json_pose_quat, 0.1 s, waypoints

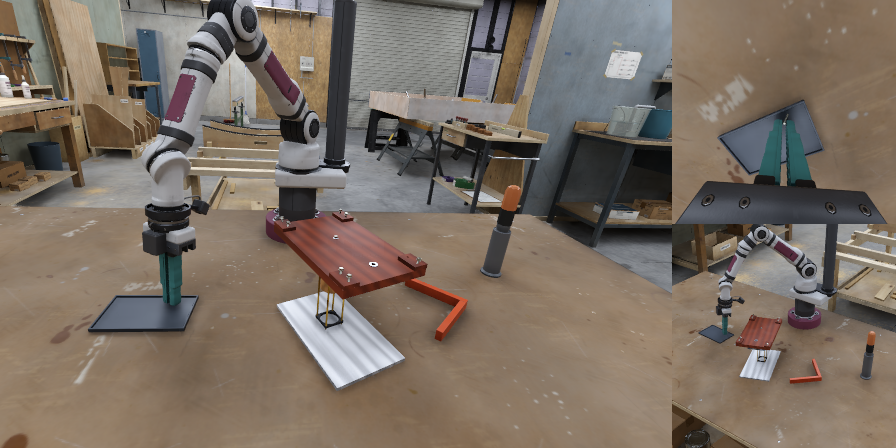R 334 -242 19, 7 -5 -100, 54 84 0, 6. Camera 910 -54 407, -91 16 -38, 15 99 7
{"arm": {"position": [0.334, -0.242, 0.019], "rotation": [0.040, 0.282, 0.959, -0.013], "gripper": 0.006}}

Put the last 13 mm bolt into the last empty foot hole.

{"arm": {"position": [0.337, -0.242, 0.027], "rotation": [0.039, 0.359, 0.932, -0.016], "gripper": 0.000}}
